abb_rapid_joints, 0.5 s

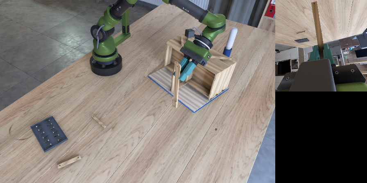R joints -8 35 -4 73 -76 110 -99, 462 -104 989, -19 -70 -69, 96 -26 0, 17. Camera 708 -728 1533, -41 59 -69, 82 57 1
MoveAbsJ [-7.9,35.4,-3.8,73.4,-76.4,109.7,-98.5], vmax, fine, tool0;
g_MoveTo 17.1;

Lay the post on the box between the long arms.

MoveAbsJ [-5.8,27.1,-2.7,62.6,-68.0,122.7,-116.0], vmax, fine, tool0;
g_MoveTo 12.3;
